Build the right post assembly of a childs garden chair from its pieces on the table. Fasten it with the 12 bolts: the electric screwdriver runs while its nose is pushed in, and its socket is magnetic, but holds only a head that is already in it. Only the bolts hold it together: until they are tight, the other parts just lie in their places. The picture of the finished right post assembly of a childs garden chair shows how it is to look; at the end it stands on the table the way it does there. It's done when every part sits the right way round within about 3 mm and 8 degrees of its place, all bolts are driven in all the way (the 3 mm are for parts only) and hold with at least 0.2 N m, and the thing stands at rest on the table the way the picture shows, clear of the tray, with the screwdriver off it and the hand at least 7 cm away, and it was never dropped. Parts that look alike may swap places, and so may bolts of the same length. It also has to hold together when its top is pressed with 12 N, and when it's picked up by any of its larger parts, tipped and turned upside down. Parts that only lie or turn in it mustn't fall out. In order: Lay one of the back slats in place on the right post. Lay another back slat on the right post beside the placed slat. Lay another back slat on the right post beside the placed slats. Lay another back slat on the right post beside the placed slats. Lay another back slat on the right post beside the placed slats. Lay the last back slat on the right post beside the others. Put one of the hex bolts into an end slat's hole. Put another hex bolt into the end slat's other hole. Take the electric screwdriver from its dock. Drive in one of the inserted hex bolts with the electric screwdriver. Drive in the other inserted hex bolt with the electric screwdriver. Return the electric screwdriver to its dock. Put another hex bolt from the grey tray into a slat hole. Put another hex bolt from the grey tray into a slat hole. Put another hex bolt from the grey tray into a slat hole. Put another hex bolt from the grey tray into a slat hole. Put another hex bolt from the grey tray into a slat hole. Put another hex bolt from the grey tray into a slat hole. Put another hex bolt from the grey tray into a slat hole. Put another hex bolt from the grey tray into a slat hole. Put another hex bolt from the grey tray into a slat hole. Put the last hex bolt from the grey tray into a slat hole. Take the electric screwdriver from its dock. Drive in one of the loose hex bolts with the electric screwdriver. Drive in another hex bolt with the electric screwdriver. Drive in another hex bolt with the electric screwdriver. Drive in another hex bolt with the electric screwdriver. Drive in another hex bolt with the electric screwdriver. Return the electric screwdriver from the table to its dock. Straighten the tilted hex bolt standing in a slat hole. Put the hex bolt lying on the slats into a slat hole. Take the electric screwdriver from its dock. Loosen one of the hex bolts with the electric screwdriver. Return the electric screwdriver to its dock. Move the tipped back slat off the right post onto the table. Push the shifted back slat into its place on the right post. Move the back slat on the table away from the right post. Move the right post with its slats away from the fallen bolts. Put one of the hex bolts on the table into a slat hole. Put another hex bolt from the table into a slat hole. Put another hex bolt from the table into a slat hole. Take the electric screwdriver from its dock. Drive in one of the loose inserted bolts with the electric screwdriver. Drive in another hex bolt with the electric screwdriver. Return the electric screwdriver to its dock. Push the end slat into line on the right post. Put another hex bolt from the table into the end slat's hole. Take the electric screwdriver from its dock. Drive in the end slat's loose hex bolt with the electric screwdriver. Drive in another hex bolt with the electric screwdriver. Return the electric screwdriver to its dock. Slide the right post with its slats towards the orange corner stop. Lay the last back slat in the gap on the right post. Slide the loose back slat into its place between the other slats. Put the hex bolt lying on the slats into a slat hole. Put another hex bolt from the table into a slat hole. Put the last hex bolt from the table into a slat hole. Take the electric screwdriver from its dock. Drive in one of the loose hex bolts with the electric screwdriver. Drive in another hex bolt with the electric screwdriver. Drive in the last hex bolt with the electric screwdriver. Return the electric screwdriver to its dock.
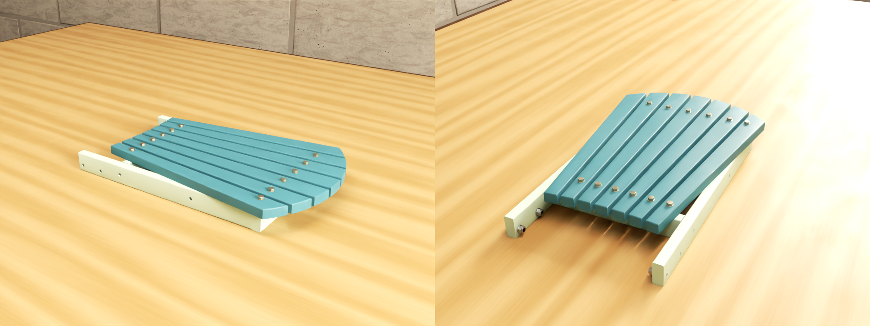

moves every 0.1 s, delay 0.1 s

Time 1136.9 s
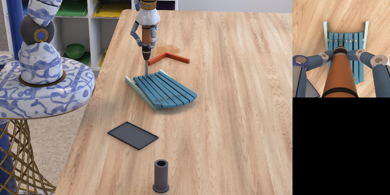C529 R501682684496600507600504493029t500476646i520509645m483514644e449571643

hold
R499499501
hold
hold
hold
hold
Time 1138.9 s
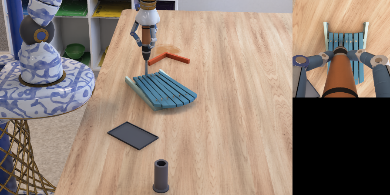C529 R501682685496600507600504493029t500476646i520509645m483514644e449571643

hold
hold
hold
hold
hold
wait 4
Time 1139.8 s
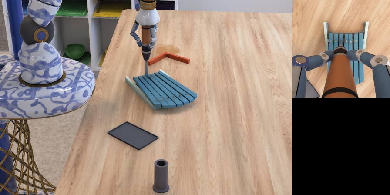C529 R501682685496600507600504493029t500476646i520509645m483514644e449571643

Ri476487485
hold
hold
hold
hold
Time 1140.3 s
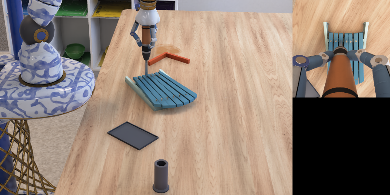C529 R501682685496600507600504493029t500476646i520509645m483514644e449571643

hold
hold
hold
hold
hold
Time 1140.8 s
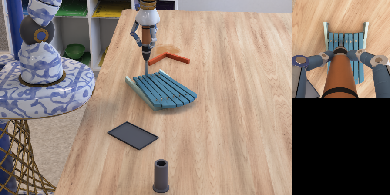C529 R501682685496600507600504493029t500476646i520509645m483514644e449571643

hold
hold
R500500500
R500503500
R500505499
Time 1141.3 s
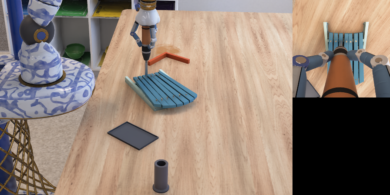C529 R501682685496600507600504493029t500476646i520509645m483514644e449571643

R500507499
hold
R500505500
R500505500
R500506500i476487486
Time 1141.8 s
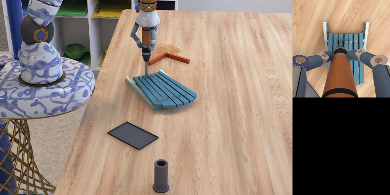C529 R501683684496600507600504493029t500476646i520509645m484514644e450572644

Rm521484486
R499507500
hold
Rt500521490i475489486m519484488
Ri475489485
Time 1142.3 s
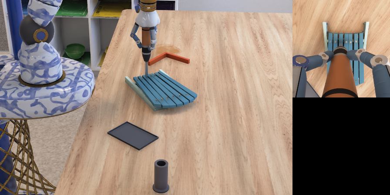C529 R501683685497600507600504493029t500476646i520509645m484514643e449572644

hold
Rt500520490i475488485m520484487
hold
hold
hold
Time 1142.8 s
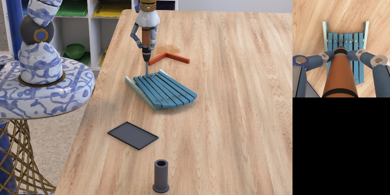C529 R501683684497600507600503493029t500476645i520509645m483514644e449572644

R500506500
R500502500i476487485
R499498500
R499495500
R499495500
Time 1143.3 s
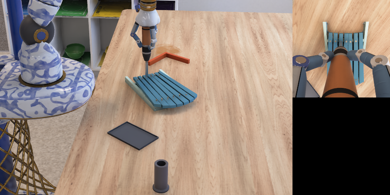C529 R501682685497600507600504493029t500476645i520509645m484514644e449572643

R500496500
hold
hold
hold
hold
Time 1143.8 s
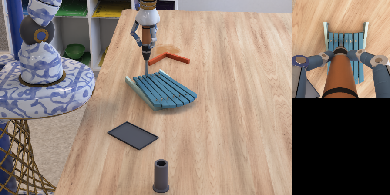C529 R501682685496600507600504493029t500476645i520509645m483514644e448571643

hold
hold
hold
hold
hold
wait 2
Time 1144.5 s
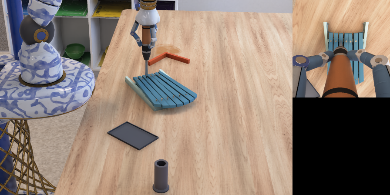C529 R501682685496600507600504493029t500476645i520509645m483514644e449571643

Rm521485486
Ri476487485
hold
hold
hold
